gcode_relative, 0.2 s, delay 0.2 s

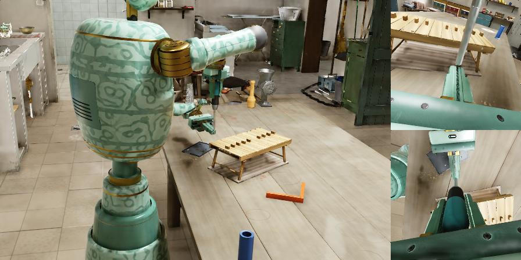R 449 -32 1036, 0 1 -100, 100 -2 0, 31. L 451 -18 863, -17 -97 -20, -98 17 0, 2. Base. Camera -816 -1275 1507, 64 69 -34, 74 -67 2

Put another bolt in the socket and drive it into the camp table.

T1 G91 G1 X-2.0 Y1.2 Z-1.0 A-0.4 B0.1 C-17.6 S0.0
T2 G91 G1 X0.0 Y0.0 Z0.0 A0.0 B0.0 C0.0 S3.3
